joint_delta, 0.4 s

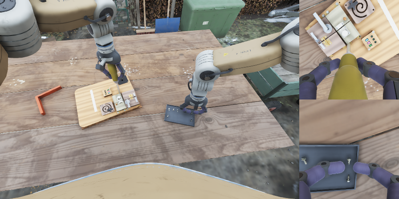R joints 94 13 -128 90 -59 2 -90, 381 -215 16, -3 -12 -99, -22 -97 12, 12, tips 0 -15 130, 0 14 131. L joints 101 -2 -118 46 -77 26 38, 499 162 152, -2 3 -100, 18 98 2, 22, tips 0 19 145, 0 -20 146. Torso joints 493. Base. Head 0 57. Camera 94 0 589, 54 0 -84, 0 -100 0

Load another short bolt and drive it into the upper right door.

R487496497488506495499501t500500500i500501500 L500499499499499501500485t500471485i500543474 B500500500
